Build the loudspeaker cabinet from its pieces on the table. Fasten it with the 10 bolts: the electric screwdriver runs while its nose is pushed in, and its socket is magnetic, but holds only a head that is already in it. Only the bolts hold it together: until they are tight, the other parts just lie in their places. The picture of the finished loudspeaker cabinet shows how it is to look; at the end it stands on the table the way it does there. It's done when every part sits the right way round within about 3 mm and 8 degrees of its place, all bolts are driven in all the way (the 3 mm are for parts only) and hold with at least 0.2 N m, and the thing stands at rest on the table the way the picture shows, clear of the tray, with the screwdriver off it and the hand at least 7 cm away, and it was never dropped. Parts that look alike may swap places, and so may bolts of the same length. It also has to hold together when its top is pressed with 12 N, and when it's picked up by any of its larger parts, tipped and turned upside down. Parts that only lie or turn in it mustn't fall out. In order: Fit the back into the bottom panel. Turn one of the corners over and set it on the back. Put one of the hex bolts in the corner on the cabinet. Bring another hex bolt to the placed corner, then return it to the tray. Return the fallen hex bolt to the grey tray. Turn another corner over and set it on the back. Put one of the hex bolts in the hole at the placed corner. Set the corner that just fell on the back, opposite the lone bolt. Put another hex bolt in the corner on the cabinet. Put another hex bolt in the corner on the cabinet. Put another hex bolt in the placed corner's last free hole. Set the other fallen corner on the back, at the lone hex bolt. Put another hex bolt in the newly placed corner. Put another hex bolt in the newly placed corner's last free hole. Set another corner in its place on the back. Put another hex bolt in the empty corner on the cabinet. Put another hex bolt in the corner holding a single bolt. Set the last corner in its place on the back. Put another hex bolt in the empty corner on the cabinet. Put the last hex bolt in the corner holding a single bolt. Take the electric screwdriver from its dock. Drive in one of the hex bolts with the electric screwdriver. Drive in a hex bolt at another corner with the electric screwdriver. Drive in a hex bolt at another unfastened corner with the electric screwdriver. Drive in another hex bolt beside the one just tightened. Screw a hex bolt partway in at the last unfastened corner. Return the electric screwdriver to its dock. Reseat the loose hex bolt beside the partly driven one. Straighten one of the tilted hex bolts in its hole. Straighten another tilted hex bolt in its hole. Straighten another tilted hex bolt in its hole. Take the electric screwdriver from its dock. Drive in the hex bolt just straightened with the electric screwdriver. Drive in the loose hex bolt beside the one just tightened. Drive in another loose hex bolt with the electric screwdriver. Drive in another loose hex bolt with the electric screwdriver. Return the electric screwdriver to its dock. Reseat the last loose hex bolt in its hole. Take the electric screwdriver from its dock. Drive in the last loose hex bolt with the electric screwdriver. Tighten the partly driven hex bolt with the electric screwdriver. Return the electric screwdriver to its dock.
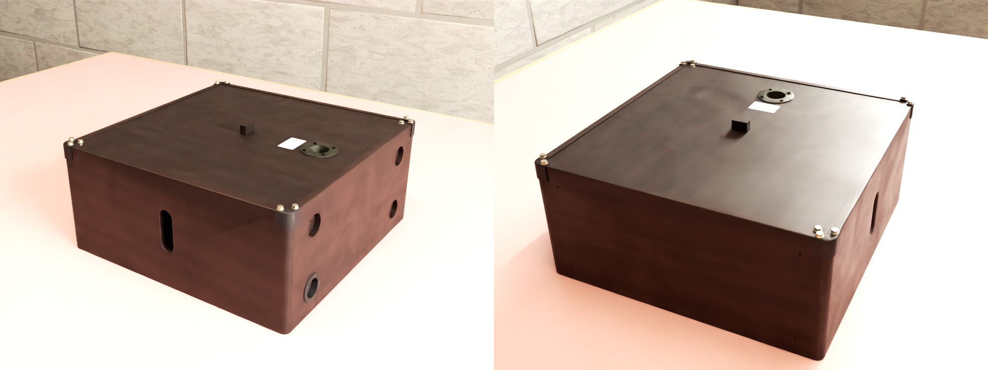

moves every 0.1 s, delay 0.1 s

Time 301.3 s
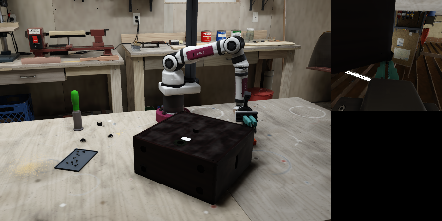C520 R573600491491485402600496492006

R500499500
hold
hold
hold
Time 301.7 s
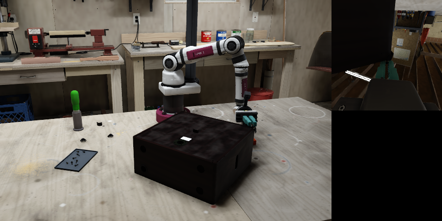C520 R573600491491485402600496492006

hold
hold
R500499500
hold
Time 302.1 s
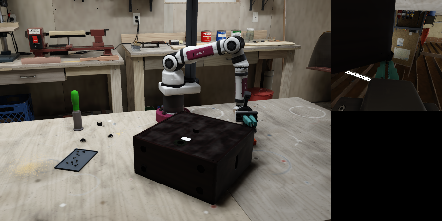C520 R573600491491485402600496492006

hold
hold
hold
hold
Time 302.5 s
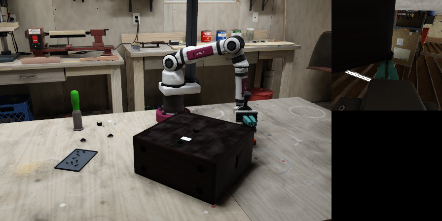C520 R573600491492485402600496492006

hold
hold
hold
hold
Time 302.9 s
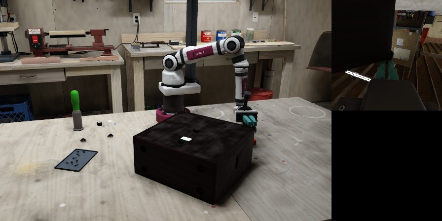C520 R573600491491485402600496492006

hold
hold
hold
hold
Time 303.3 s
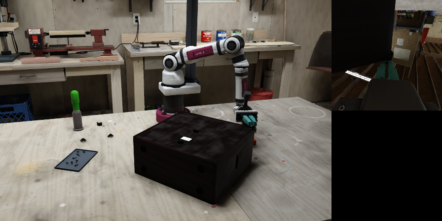C520 R573600491492485402600496492006

hold
hold
hold
hold
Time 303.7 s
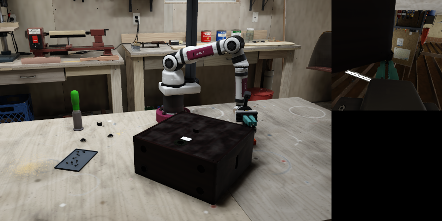C520 R573600491491485402600496492006

hold
hold
hold
hold
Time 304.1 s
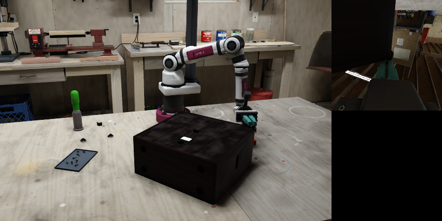C520 R573600491491485402600496492006

hold
hold
hold
hold
